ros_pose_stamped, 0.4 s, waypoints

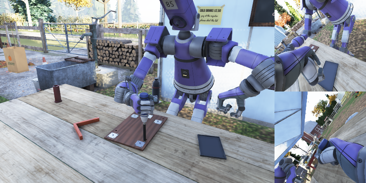R 592 120 201, -35 94 4, 94 35 0, 0, tips 35 64 103, 20 37 68, 6 36 68, -9 33 62. L 451 341 153, 0 -1 -100, 34 94 -1, 4, tips 18 -33 107, 18 -61 108, 6 -43 74, -10 -40 66. Base. Camera 1186 430 498, -77 -54 -35, -58 82 0
right_pose: {position: {x: 0.5918, y: 0.1201, z: 0.2009}, orientation: {x: -0.394, y: -0.568, z: -0.413, w: 0.593}}
right_gripper: {position: 0.0000}
right_thumb: {thumb_x: 0.0349, thumb_y: 0.0637, thumb_z: 0.1026}
right_index: {index_x: 0.0198, index_y: 0.0375, index_z: 0.0684}
right_middle: {middle_x: 0.0058, middle_y: 0.0364, middle_z: 0.0680}
right_ring: {ring_x: -0.0092, ring_y: 0.0331, ring_z: 0.0622}
left_pose: {position: {x: 0.4511, y: 0.3408, z: 0.1531}, orientation: {x: -0.171, y: -0.985, z: 0.003, w: 0.002}}
left_gripper: {position: 0.0039}
left_thumb: {thumb_x: 0.0180, thumb_y: -0.0332, thumb_z: 0.1068}
left_index: {index_x: 0.0181, index_y: -0.0609, index_z: 0.1082}
left_middle: {middle_x: 0.0058, middle_y: -0.0434, middle_z: 0.0738}
left_ring: {ring_x: -0.0100, ring_y: -0.0401, ring_z: 0.0658}
base: {forward: 0.0000, left: 0.0000, turn_left: 0.000}

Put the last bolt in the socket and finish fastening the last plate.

right_pose: {position: {x: 0.5915, y: 0.1181, z: 0.1982}, orientation: {x: -0.395, y: -0.569, z: -0.412, w: 0.591}}
right_thumb: {thumb_x: 0.0343, thumb_y: 0.0651, thumb_z: 0.1017}
right_index: {index_x: 0.0218, index_y: 0.0445, index_z: 0.0574}
right_middle: {middle_x: 0.0061, middle_y: 0.0434, middle_z: 0.0580}
right_ring: {ring_x: -0.0111, ring_y: 0.0441, ring_z: 0.0532}
left_pose: {position: {x: 0.4509, y: 0.3407, z: 0.1532}, orientation: {x: -0.171, y: -0.985, z: 0.003, w: 0.002}}
left_gripper: {position: 0.0041}
left_thumb: {thumb_x: 0.0180, thumb_y: -0.0331, thumb_z: 0.1068}
left_index: {index_x: 0.0181, index_y: -0.0607, index_z: 0.1081}
left_middle: {middle_x: 0.0057, middle_y: -0.0435, middle_z: 0.0740}
left_ring: {ring_x: -0.0100, ring_y: -0.0399, ring_z: 0.0656}
